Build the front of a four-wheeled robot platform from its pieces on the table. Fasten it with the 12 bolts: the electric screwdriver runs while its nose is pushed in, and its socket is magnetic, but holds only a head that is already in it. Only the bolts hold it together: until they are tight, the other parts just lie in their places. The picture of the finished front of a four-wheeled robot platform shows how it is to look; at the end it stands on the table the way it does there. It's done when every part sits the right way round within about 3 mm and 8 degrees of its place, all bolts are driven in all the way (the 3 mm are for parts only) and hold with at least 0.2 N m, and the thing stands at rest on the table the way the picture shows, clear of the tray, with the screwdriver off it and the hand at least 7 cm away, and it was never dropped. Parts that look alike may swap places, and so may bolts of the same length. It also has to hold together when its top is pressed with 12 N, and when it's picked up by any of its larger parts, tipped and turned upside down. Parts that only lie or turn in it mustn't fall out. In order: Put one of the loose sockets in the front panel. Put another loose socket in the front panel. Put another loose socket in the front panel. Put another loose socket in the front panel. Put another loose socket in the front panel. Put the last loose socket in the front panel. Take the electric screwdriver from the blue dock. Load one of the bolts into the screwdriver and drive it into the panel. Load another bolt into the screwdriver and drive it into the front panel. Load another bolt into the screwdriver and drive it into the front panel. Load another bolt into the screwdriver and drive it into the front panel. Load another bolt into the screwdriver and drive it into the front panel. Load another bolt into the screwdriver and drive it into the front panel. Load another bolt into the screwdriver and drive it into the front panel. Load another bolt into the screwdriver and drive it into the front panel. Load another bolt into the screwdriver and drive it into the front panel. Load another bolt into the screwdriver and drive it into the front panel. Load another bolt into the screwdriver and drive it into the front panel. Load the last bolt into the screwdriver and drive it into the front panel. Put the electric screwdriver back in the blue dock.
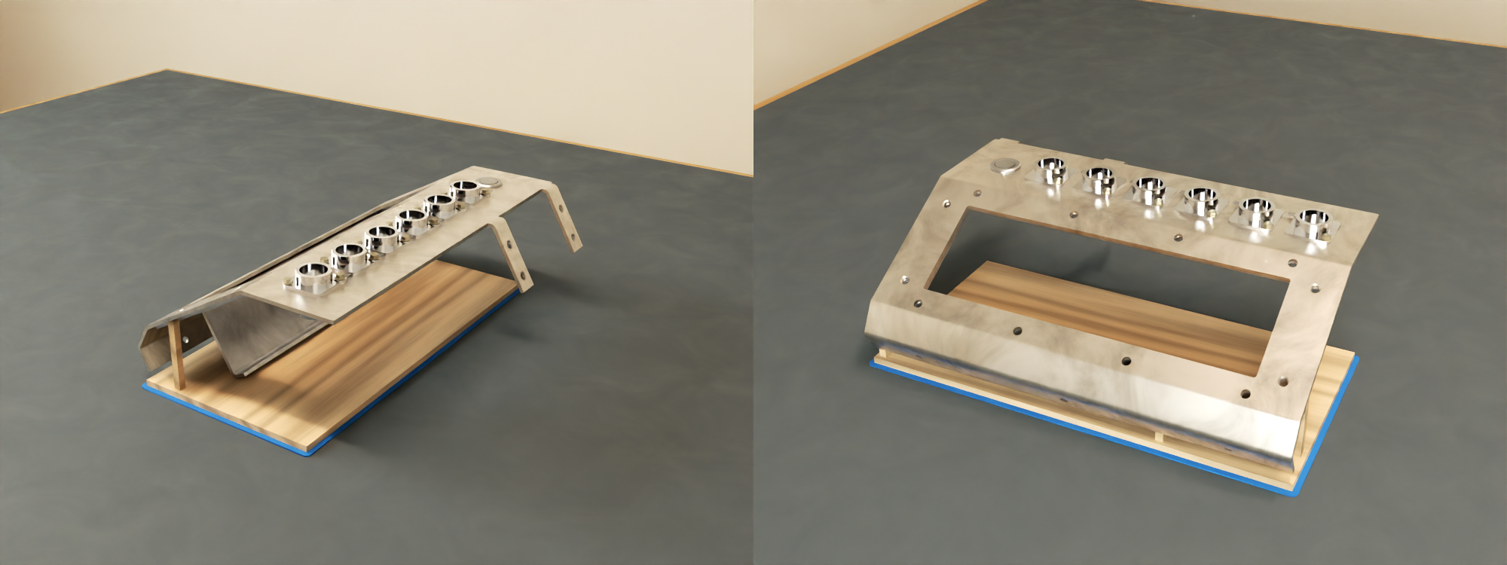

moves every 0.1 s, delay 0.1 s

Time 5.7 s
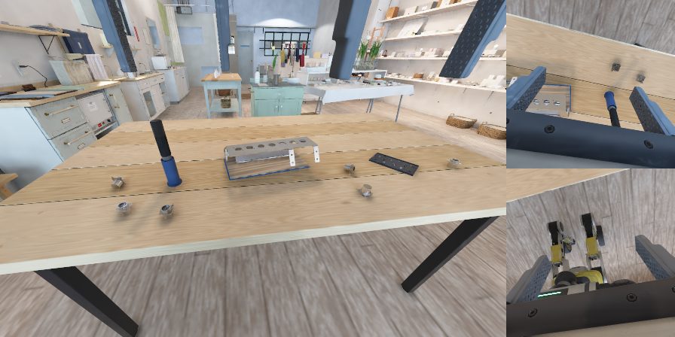C533 R536500295500600500599500513110e596479273 L477500314500600500401500487110e429479271 E493533

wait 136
R500499500 L500499500
R500496500 L500496500
R500490500e500490500 L500490500e500490500
R500484500e501482500 L500484500e498482500
R500479500e501476500 L500479500e498476500
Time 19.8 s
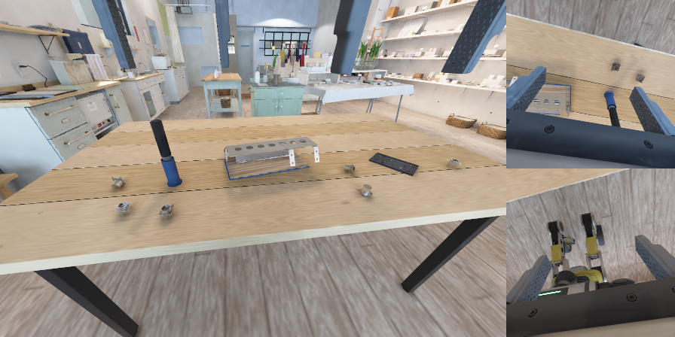C533 R536500295500600500599500513110e596478273 L477499314500600500401500487110e429477271 E493533

R500475500e501474500 L500475500e499474500
R500470500e500469501 L500470500e499470501
R500467500e501466501 L500467500e498466501
R500465500e503462502 L500465500e497462502
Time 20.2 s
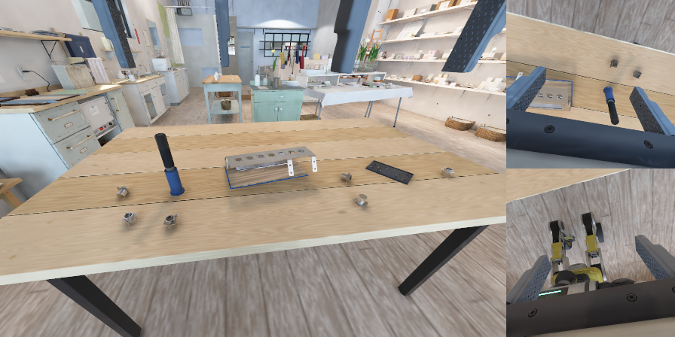C533 R536499295500600500599500513110e595479273 L477498314500600500401500487110e430478271 E493533

R500465500e505459504 L501464500e494459504
R500465499e506458508 L501465500e492457507
R500467500e508459512 L501466501e489457510
R500469500e510460516 L500469501e486458513
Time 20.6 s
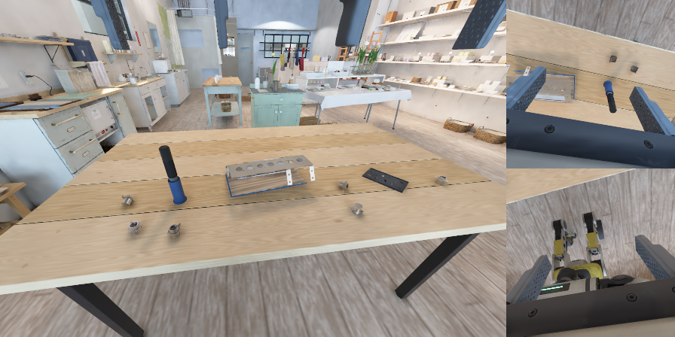C533 R536493295499600501599501513110e593473268 L477493314502600501401502487110e433473268 E493533

R501473500e512463519 L501473501e484461515
R501477500e513467521 L501477501e483465517
R501483500e513472522 L501483501e482470518
R501489500e512479521 L501490501e483477517
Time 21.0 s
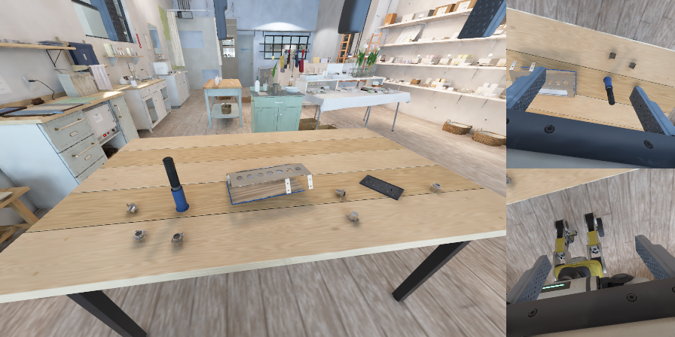C533 R536493295498600501599501513110e593474269 L477492313502600502401502487110e433473268 E493533

Re511486517 Le485485514
R500499500e508491512 Le489490510
hold
hold
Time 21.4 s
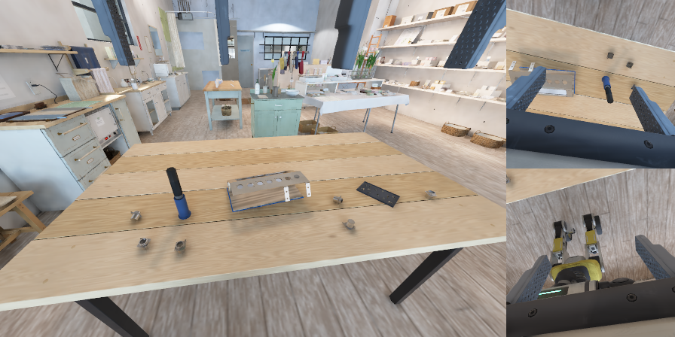C533 R536500295500600500599500513110e596479273 L477499314500600500401500487110e430478271 E493533

L499499500
hold
L500499500
B499500498
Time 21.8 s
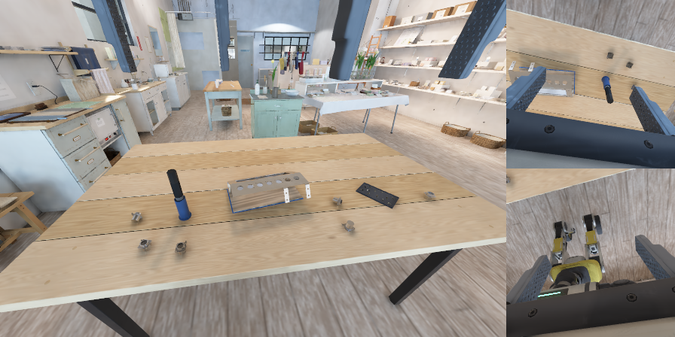C533 R536500295500600500599500513110e596479273 L477500314500600500401500487110e429479271 E493533

R503500499500501500500 L503500501500501500500 B495500488
R508500496500503500500 L510500502500503500500 B489500472
R516499492500505500500e511500487 L519499503500505500500 B483501455
R520499490500506500500e514499481 L525499503500506500500 B478501443
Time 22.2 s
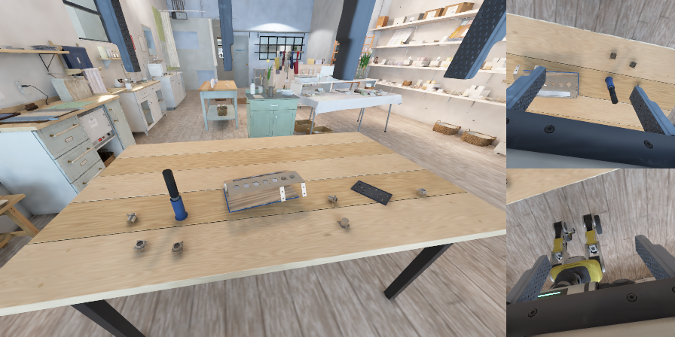C533 R539500294500600500599500510110e600480267 L480500315501600500401501489110e435479273 E493533

R517499491500506500500e513499481 L523499502500506500500 B475501436
R512499493500505500500 L517499502501505500500 B475501434
R507499496 L509500501 B476502437
R500500500 L500500501 B479502445
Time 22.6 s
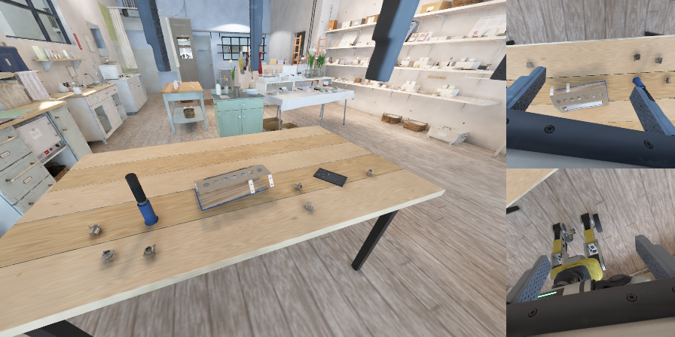C533 R544500291500600500600500503110e602480266 L488500316500600500400500497110e439479274 E493533

R492500503500498500500 L491500499500498500500 B485501459
R486500507500496500500 L483500498500496500500 B491500475
R483500510500494500500e487498515 L477501498500494500500 B497500489
R484500509500494500500 L479500498500494500500 B500500488
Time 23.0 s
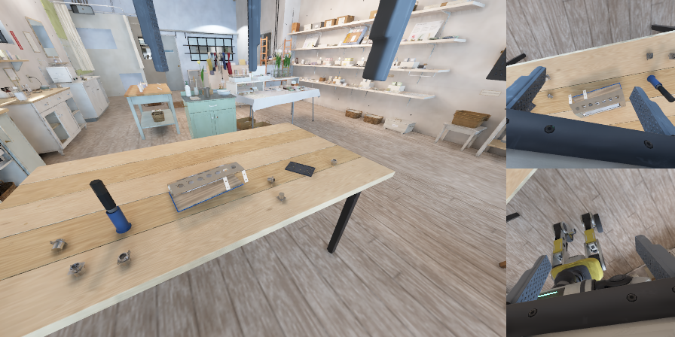C533 R542500292499600500600501505110e601479267 L485500315500600500400500495110e436479274 E493533

R492500504 B501500475
R506500498500502500500 L507500501499502500500 B500500458
R516500493500505500500e510502490 L520500502499505500500 B500500445
R517500492500506500500e512501485 L522500503500506500500 B500500435
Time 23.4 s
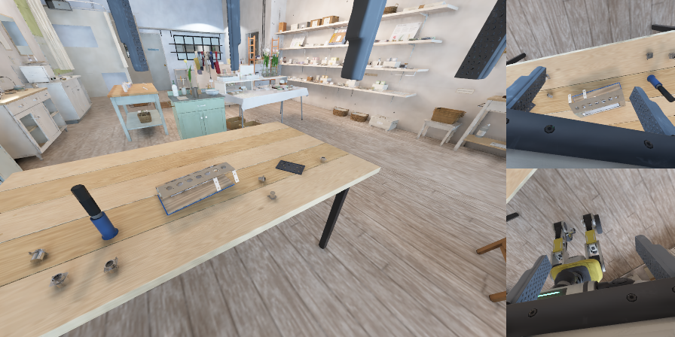C533 R540500294500600500600500509110e599479270 L481500315500600500400500491110e433479273 E493533

R513500492500505500500 L517500503500505500500 B500500430
R509500494500504500500e507500489 L512500502500504500500 B500500428
R505500497 L507500501 B500500430
R501499499 B500500436
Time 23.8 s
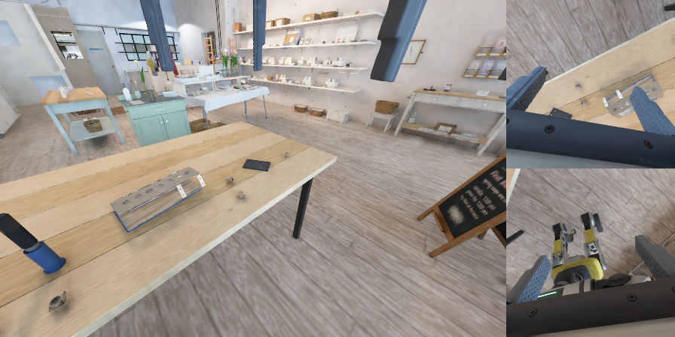C533 R545500291500600500600500502110e603480265 L488500316500600499400500498110e440479275 E493533

R496499502500498500500 L495500500501498500500 B500500446
R491500505500497500500e494499509 L488500499501496500500 B500500459
R487500507500496499500 L482500497500495500500 B500500474
R484500508500494499500e488499516 L479500496500495499500 B501500489
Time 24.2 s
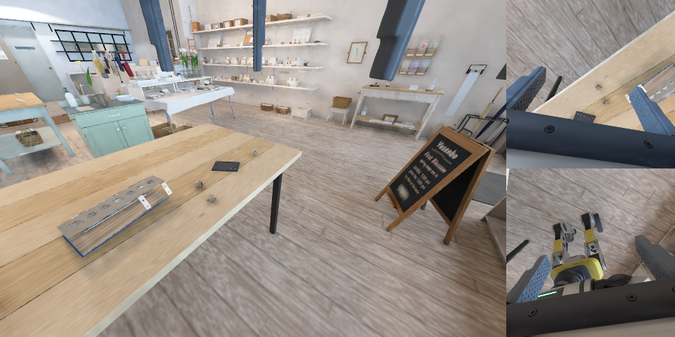C533 R544500292499600500600501504110e602480266 L487500316500600500400500496110e438479274 E493533

R483500508500493500500 L478500496500494499500 B507500498
R485500507500495500500 L481500496500495500500 B519500501
R491500506500497500500e493500508 L488500499499497500500 B534500501
R496501505 L495501502499498500500 B547500500
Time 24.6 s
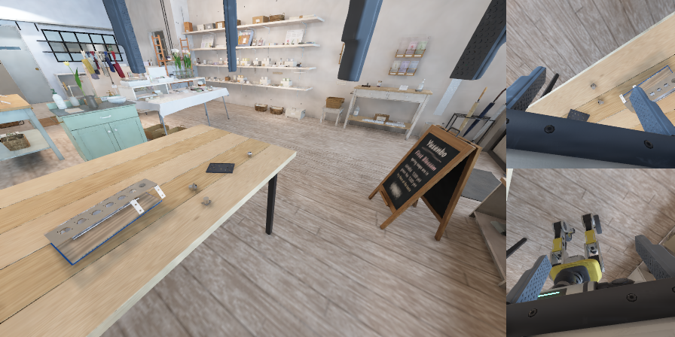C533 R538500295500600500599500512110e597479272 L479500314501600501401501488110e430479273 E493533

R498502504 B556500500
L500501501 B560500500
R500500500 B561500500
B559500500
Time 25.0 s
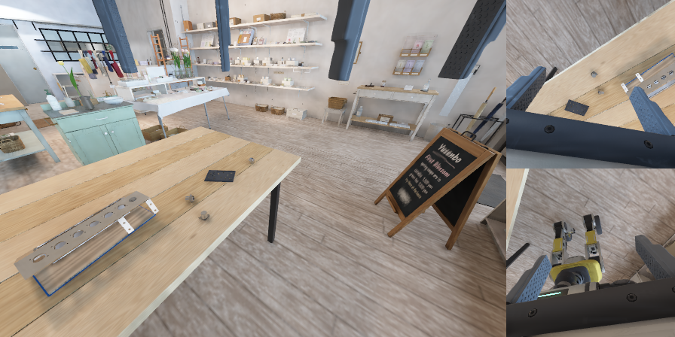C533 R536500295500600500599500513110e596479276 L477500314501600500401501486110e429479275 E493533

B554500500
B545500500
B533500500
B519500500
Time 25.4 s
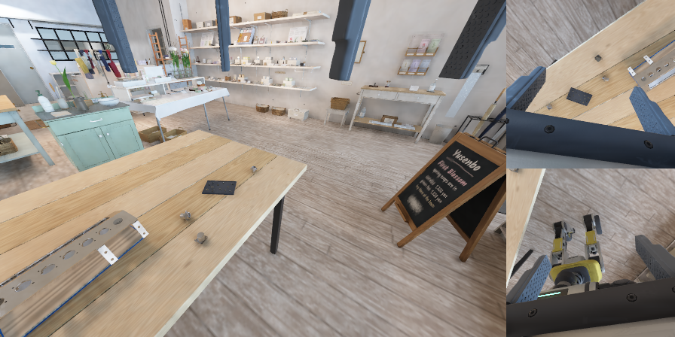C533 R536501295500600500599500513110e596479273 L477500314501600500401500487110e429479273 E493533

R500499498 L500499497 B507500502
R498499498500499500500 L498499497 B502500508
R495500501500498500500 L493499497500498500500 B505500519
R490500505500496500500 L488500498500496500500 B510500531
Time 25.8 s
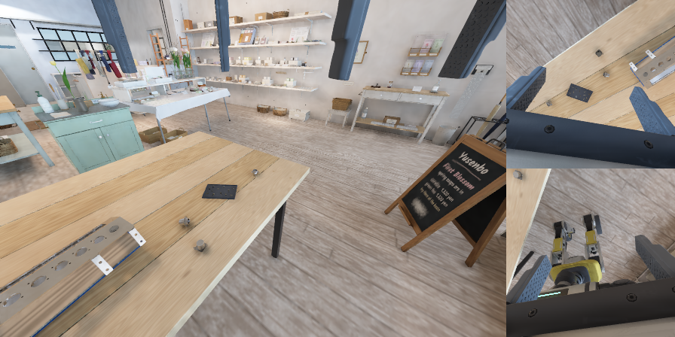C533 R536500295500600500599500514110e594479275 L477500314500600500401500486110e427479272 E493533

R487501507500495500500 L484501498500495500500e487498492 B515500541
R486500506500495500500 L483500496500495500500 B518501550
R487500504500496500500 L485499494500496500500 B521501559
R487500504500496500500 L486500495500496500500 B523501567
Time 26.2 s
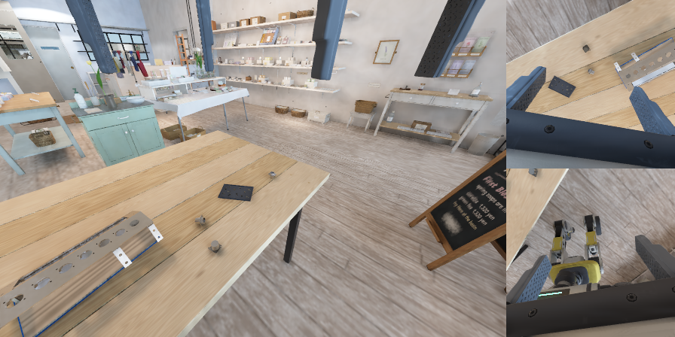C533 R532500297500600500598500520110e592478275 L471500312500600500402500480110e423479269 E493533

R489501504500496500500 L487500496500496500500 B526502572
R492500503500497500500 L490500496500497500500 B527502576
R493500502500498500500 L492500497500498500500 B527502579
R495500501500498500500 L495500498500498500500e496498495 B527502580
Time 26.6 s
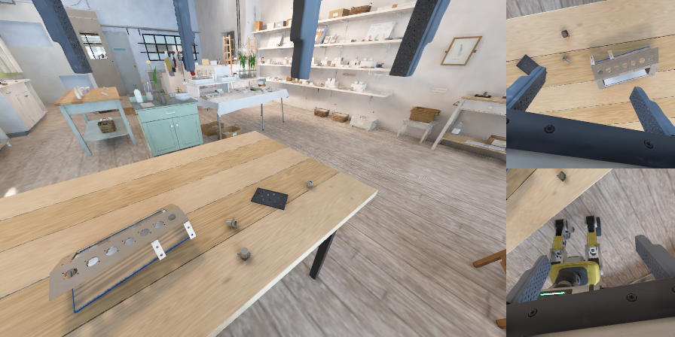C533 R527500299500600500597500525110e588477277 L466500310500600500403500475110e419479267 E493533

L497500498 B527502579
L499500499 B527502577
R501500500 L501500501 B525502573
R503500499500501500500 L504500502500501500500 B523501567
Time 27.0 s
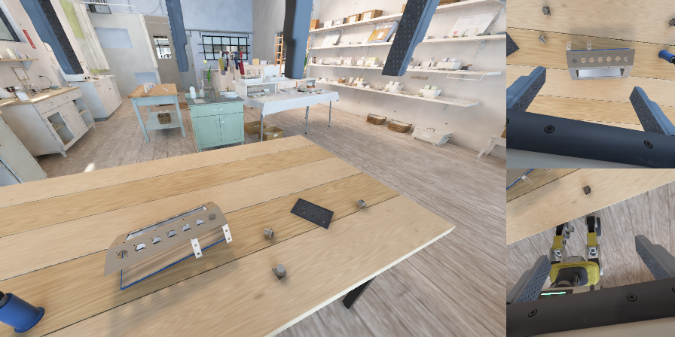C533 R526500299500600500596500527110e587477278 L464500309500600500404500473110e417479266 E493533

R506500498500502500500 L507500502500502500500 B520501560
R509500497501503500500 L510499502500503500500 B518501551
R510500496501504500500 L510500504500504500500 B515501542
R510499496500504500500 L512500504500504500500 B511500532
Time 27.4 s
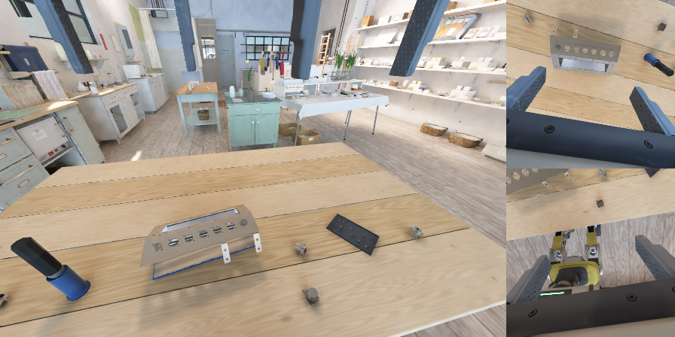C533 R528500298500600500597500524110e589478277 L467500310501600500403501476110e420479267 E493533

R512499495500504501500 L515500504500504500500 B507500521
R514500494500505501500 L517499504500505501500 B503500510
R514500494500505500500 L516499505500505501500
R511500495500504500500 L514500504500504500500
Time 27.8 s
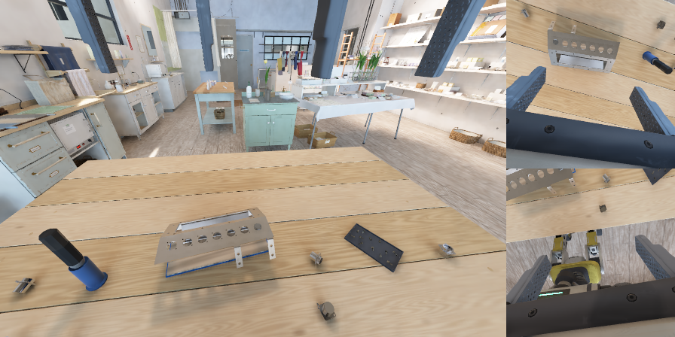C533 R534500296499600500599501517110e595479274 L474500313500600500401500483110e427479270 E493533

R507500497500503500500 L509501502500503500500
R504500499 L504500502
L501500501
hold
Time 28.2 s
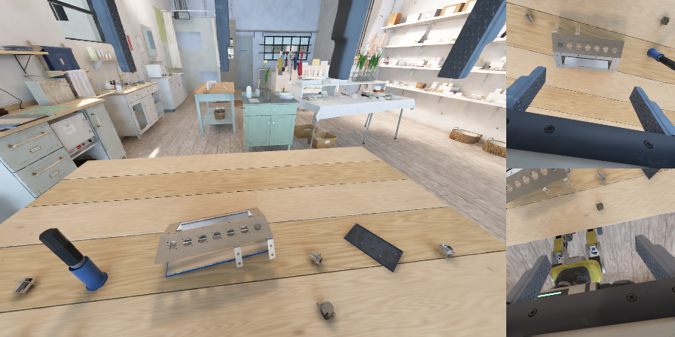C533 R536500295499600500599500513110e596480274 L477500314500600500401500487110e429479271 E493533

hold
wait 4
E502505
E509526
E518554
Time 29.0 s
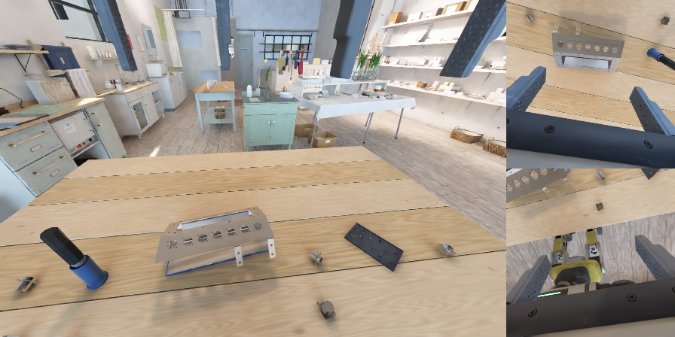C534 R537500295500600500599500512110e597479273 L478499314500600500401500488110e430478273 E493535

E525577
E526580
E520560
hold
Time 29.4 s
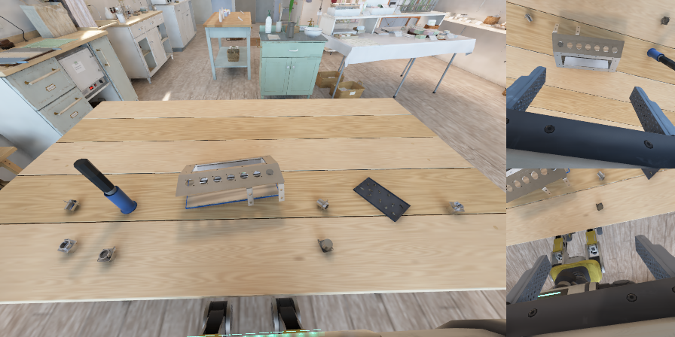C550 R543494296500600500600500503110e601473268 L486493320500600500400500497110e434472283 E498551

hold
hold
hold
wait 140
R500501500500500500460
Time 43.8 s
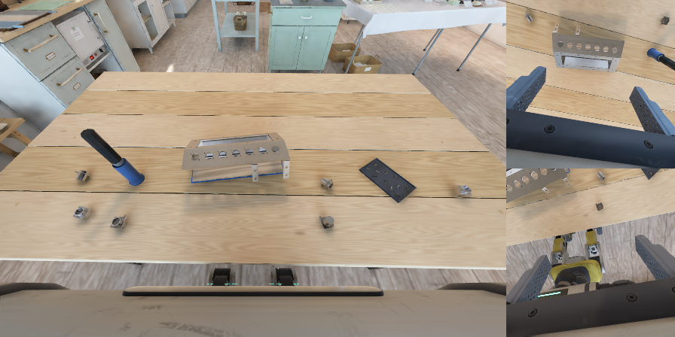C555 R545492296500600500600500500110e601472267 L489492322500600500400500499110e436471286 E500555

R502507503501499500460
R504514507502499501460
R505524510503498502479
R506532513504496503500
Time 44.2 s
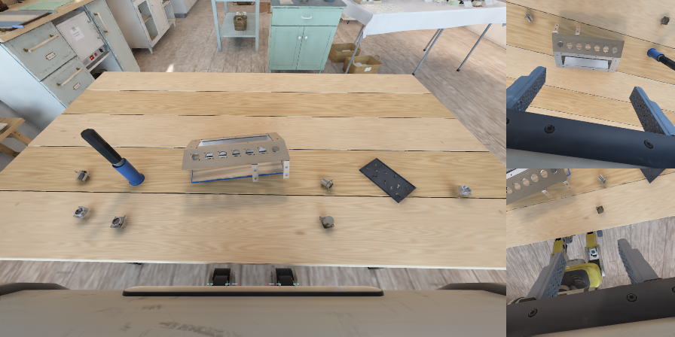C555 R546498299498600503600502502056e605475268 L489492322500600500400500499110e436471286 E500555

R508539518506495504500e520522500
R509543521507494504500
R510544521508493504500
R509544520509492504500
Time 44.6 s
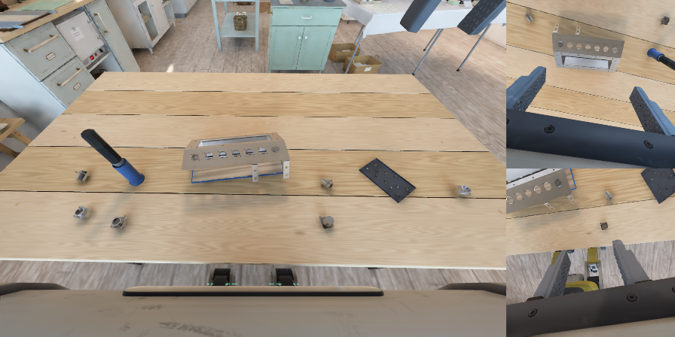C555 R549514306493599511599506510056e611483268 L489492322500600500400500499110e436471286 E500555

R509545520510492505500e521530491
R510546521511492505500
R510547519511492504500
R509548517511492504500
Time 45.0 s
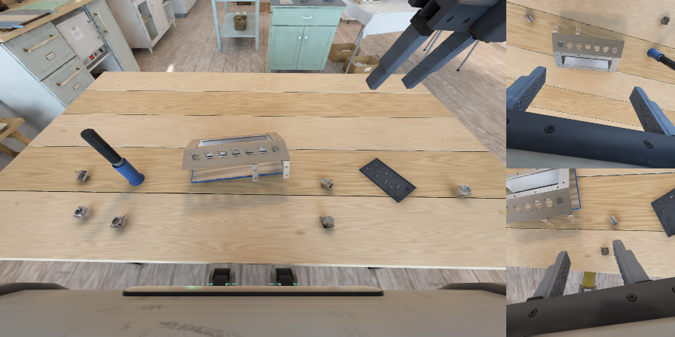C555 R553533315484596524597510523056e620496265 L489492322500600500400500500110e436471286 E500555

R509549512512492504500
R509549507512492504500
R510548502512492503500
R511548498512492502500
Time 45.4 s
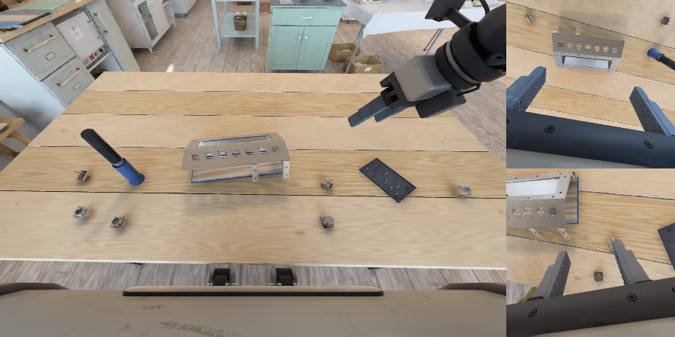C555 R557555319475589537592511537056e628511257 L489492322500600500400500500110e436471286 E500555

R511548495512493502500
R510548494512494502500
R510547494511494502500
R510547494510494502500
